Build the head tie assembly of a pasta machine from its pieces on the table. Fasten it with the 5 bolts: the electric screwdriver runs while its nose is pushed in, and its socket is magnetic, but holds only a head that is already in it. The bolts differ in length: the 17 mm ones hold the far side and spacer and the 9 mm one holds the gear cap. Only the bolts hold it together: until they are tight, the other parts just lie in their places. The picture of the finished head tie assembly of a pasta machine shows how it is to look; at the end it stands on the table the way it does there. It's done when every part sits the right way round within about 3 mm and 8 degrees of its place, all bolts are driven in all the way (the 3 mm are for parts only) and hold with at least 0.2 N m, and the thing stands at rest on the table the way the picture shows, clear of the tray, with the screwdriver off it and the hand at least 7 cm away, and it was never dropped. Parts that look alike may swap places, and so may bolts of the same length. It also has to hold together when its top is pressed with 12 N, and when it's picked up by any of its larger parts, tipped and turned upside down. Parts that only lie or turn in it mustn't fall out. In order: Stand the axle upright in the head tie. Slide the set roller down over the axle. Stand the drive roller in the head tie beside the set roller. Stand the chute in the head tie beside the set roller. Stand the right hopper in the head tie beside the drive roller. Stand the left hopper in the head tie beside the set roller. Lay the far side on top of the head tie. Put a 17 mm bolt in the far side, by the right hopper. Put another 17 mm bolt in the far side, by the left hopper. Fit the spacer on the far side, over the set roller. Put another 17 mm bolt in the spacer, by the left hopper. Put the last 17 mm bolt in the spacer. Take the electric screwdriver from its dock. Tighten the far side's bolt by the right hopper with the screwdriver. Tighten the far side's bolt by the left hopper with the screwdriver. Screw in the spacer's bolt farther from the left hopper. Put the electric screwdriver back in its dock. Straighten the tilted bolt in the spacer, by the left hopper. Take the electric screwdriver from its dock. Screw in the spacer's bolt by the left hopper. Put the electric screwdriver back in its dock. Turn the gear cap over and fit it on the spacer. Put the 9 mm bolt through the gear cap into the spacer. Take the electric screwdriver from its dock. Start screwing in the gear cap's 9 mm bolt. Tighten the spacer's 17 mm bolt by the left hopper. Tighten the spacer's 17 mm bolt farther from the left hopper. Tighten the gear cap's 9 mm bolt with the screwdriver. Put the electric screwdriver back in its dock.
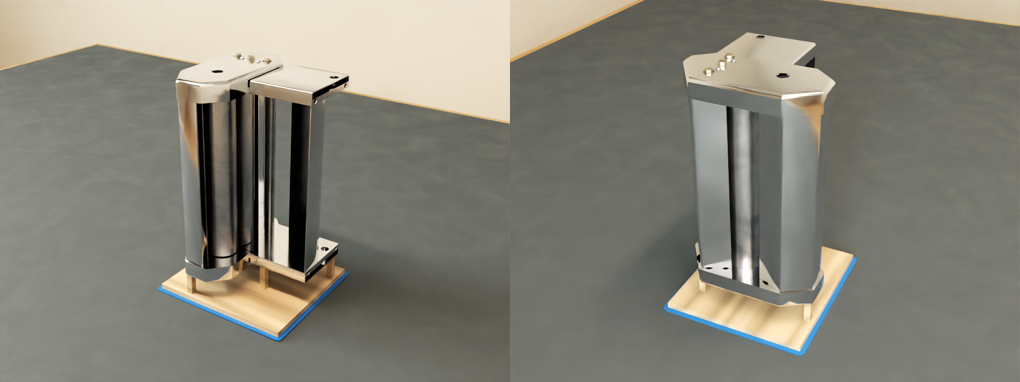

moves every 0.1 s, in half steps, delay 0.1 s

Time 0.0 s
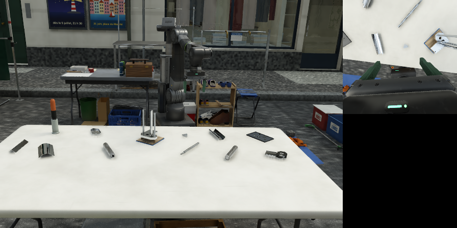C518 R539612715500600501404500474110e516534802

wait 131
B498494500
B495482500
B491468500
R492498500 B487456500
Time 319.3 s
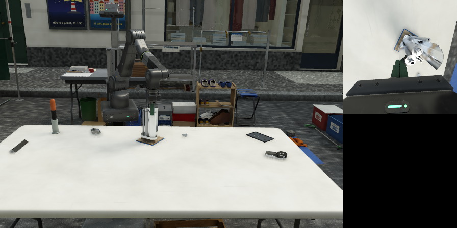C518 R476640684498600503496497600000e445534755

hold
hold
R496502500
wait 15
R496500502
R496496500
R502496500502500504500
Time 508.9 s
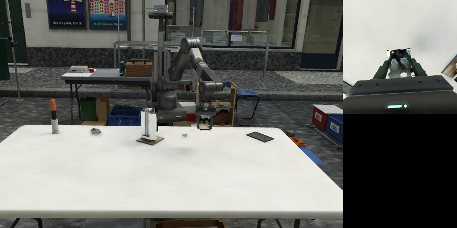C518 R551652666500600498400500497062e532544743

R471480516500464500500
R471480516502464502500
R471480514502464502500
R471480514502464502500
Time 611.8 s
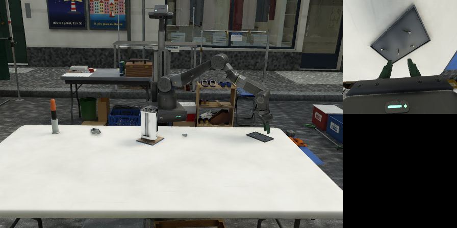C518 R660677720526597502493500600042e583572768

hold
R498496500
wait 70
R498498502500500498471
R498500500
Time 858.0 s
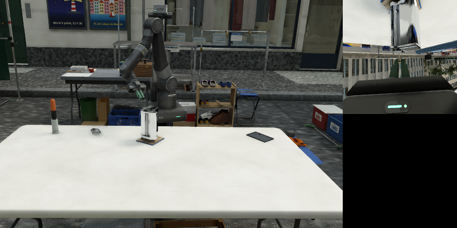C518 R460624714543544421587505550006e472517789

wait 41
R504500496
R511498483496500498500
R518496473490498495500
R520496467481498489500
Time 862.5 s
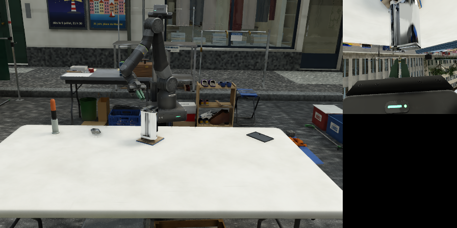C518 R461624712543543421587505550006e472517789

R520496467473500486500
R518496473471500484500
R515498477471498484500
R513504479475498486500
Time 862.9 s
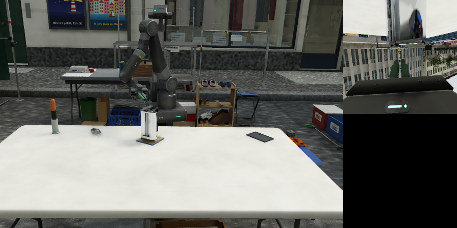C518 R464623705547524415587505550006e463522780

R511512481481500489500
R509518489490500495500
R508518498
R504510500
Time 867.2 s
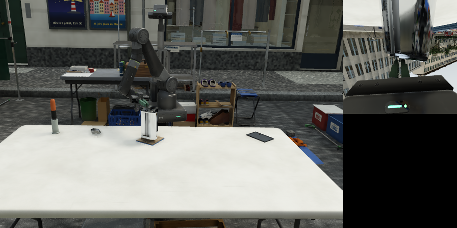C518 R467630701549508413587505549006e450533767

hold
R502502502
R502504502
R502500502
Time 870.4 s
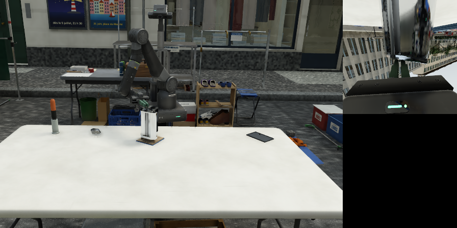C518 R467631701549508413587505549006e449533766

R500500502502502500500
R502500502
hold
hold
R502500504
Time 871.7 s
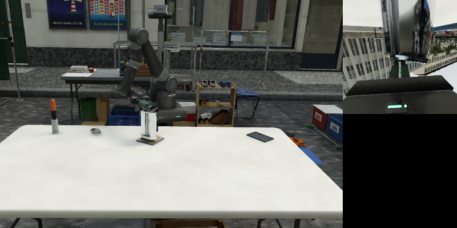C518 R467631701548508413587505549006e450533766

hold
hold
hold
hold
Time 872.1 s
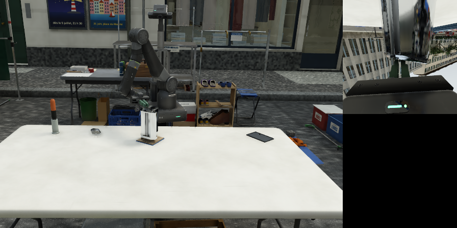C518 R467631701548509413587505548006e450533767

hold
hold
hold
hold
hold
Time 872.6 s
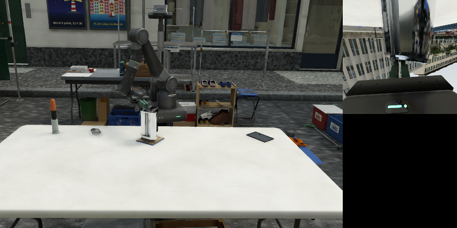C518 R467631701548509413587505548006e450533767

hold
R500500502
R500500500500500500514
R500500500500500500503
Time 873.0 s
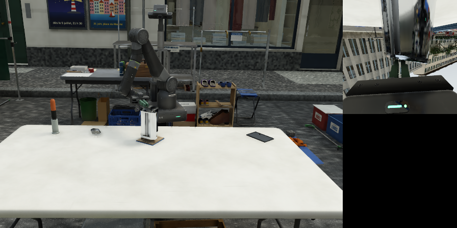C518 R467631701548509413587505549006e450533767

hold
hold
hold
hold
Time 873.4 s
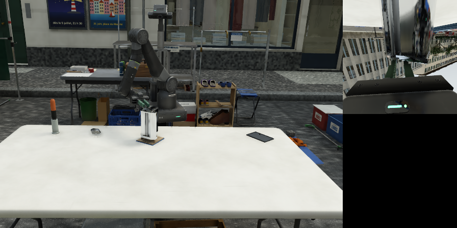C518 R467631701548509413587505549008e450533766

hold
hold
R500500502500500500503
hold
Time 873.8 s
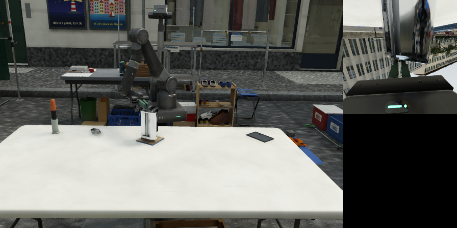C518 R467631701548509413587505549008e449533767

R502496502500500500537
R502484502
R500472504502500502500
R497466512506500504500
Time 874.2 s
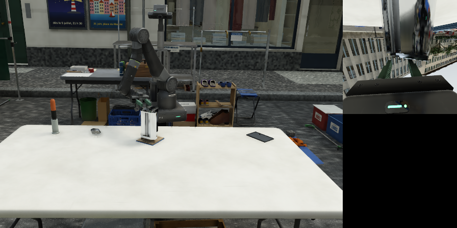C518 R467629701548509413587504549045e451532768

R495468520512498507500
R491480523521498513500
R490492525527500516500
R488498529529500518500
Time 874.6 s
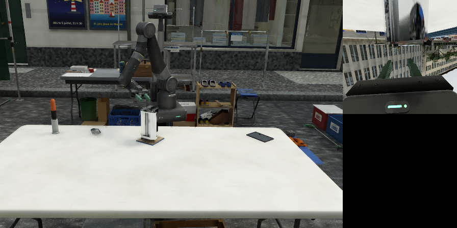C518 R465624705548523415586505550045e460524777

R486500535527500516500
R484502537521500513500
R486502533514500507500
R493502518
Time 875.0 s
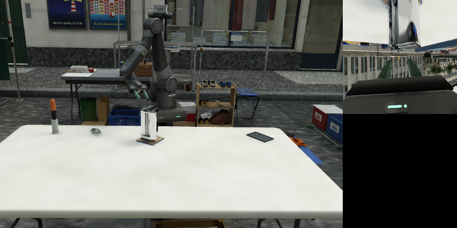C518 R462624712545542421586504551045e471517788

hold
R502500500
hold
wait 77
R502488502
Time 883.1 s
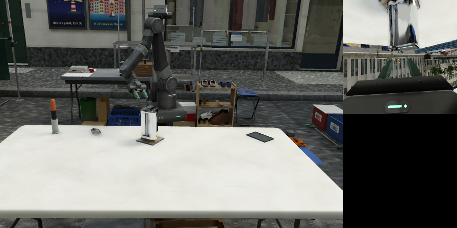C518 R461624714545543422586504551045e472517789

R502474502
R502476500
hold
R502498500
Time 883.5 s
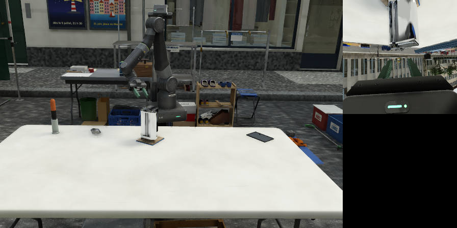C518 R461620714545543422586504551045e475516792

hold
hold
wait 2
B499494500
B496481500
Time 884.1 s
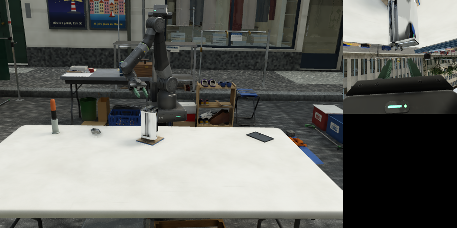C518 R461620714544543422586504551045e474515792

B492465500
R494500500500500500500 B489454500
B488450499
B489454499
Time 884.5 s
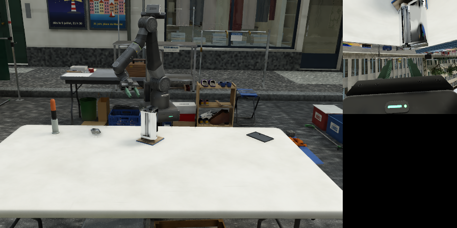C518 R442620713544543422586504551045e456515791

B492465500
B495480500
hold
hold
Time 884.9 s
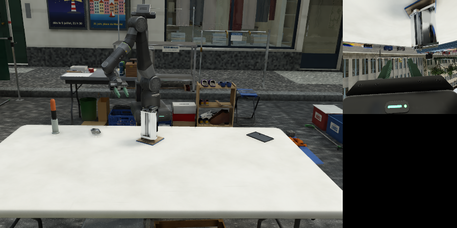C518 R431620713544543422586504551045e446515791

hold
hold
hold
hold
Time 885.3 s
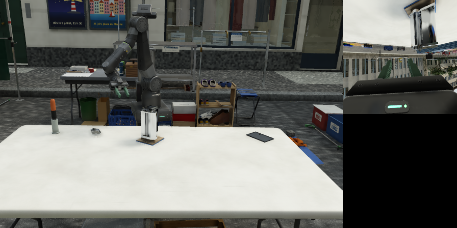C518 R431620713544543422586504551045e446515791

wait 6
R502500500500500500505
R496500500502498502500
R484500503505494508500
R468498502509492511500
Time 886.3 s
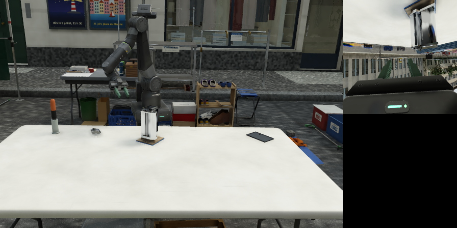C518 R431620713545544422586504551045e446515791

R452496503513490515500
R434494502515488517500
R418494505515486519500
R406494504515484521500
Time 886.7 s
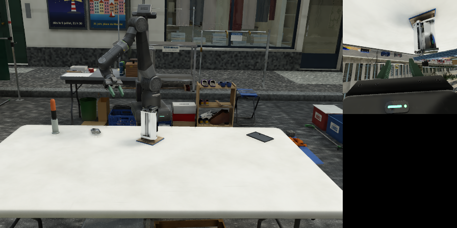C518 R418619714545557431580509560050e443516790

R402492502517484521500
R400492502517484521500
R400494504515484521500
R400494504515486521500
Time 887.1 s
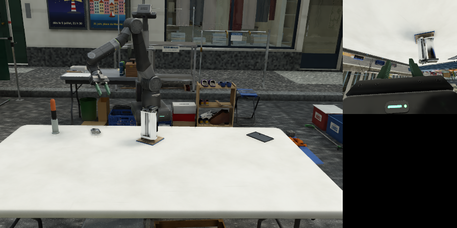C518 R396618714543571445570512570050e435520784

R400494504515486521500
R400494504517486521500
R398494505517486521500
R398494505515484521500
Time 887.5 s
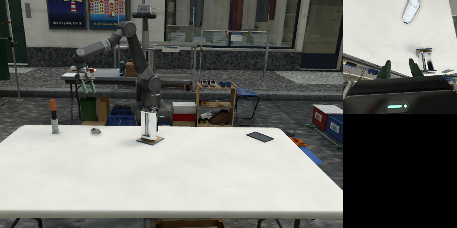C518 R377617715538582457561513578050e427524780

R398494507515484521500
R398498507515484521500
R396500507516484523500
R396504505518484523500
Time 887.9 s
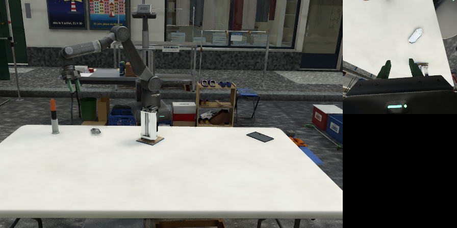C518 R354616716529591471549512586050e416532773

R398506505518484523500
R402510504518484523500
R408514504518484523500
R426522503517484521500
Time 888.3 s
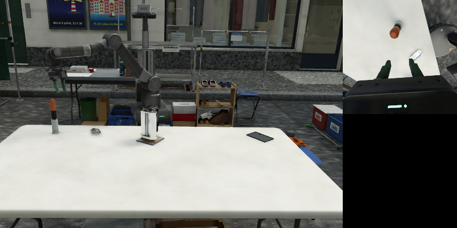C518 R328618718514598488535506593050e402547764

R446528503513486519500
R466530504509490515500
R484532503507494510500
R496526500504496506500
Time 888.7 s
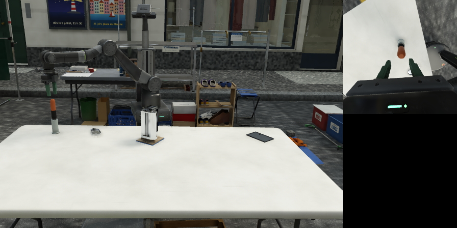C518 R318623718503600498527501596050e399552761

hold
hold
hold
hold
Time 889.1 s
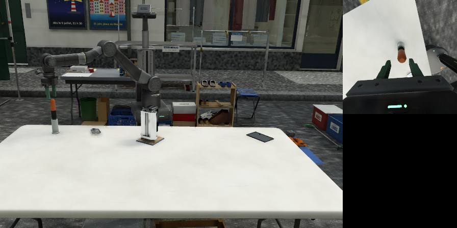C518 R317627718501600500525500597050e399553760

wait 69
R502508504
R502522506
R503536508
R503544508
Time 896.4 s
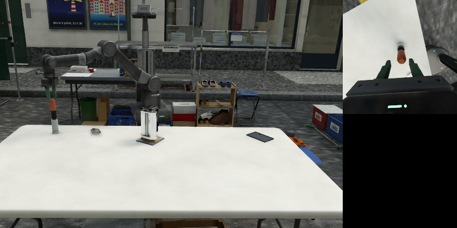C518 R317629719501600500525500597050e399553760

R502548506
R502550506
R502548504
R502542502
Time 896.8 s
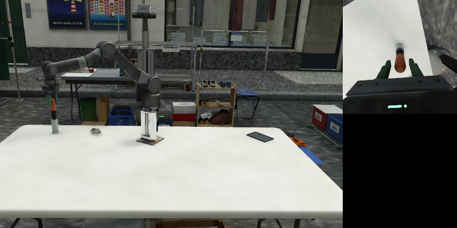C518 R317640720501600500525500597050e397555759

R504532502
R504522502
R502510500
hold
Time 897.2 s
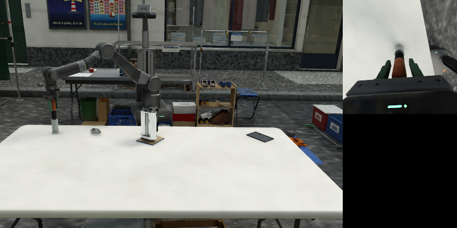C518 R317648720501600500525500597050e396557758

hold
R502498502500500500460
R502498502500500500460
R502498502500500500460
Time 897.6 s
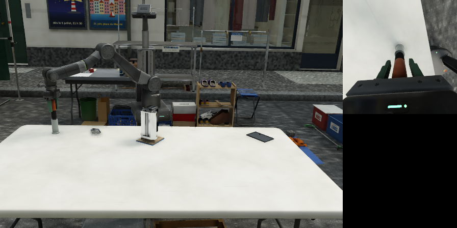C518 R317648720501600500525500597036e396557758

R502498502500500500465
hold
hold
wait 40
R502486502
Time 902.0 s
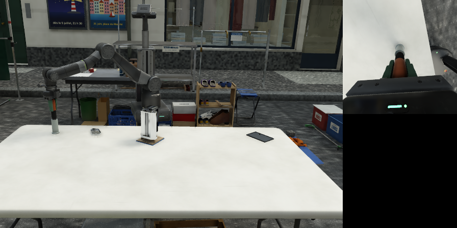C518 R317648720501600499525501597030e396557758

R502466502
R502442502
R502426500
R500412500
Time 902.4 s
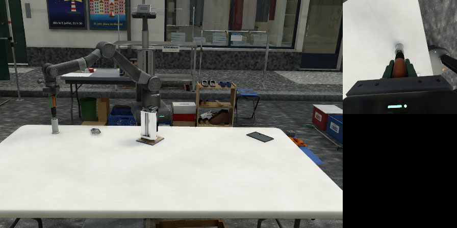C518 R317640720501600500525500597030e397555759

R500400500
R514406499500490500500
R534418494498478500500
R559432490500470500500
